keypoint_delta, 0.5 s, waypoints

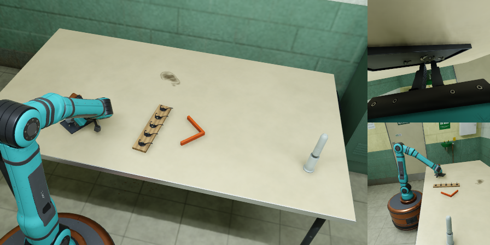R -471 1180 1176, -78 57 25, -30 1 -95, 12. Base. Camera 1199, 4 71 71, 100 -5 0

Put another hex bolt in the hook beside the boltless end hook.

R500501500503500508498500491
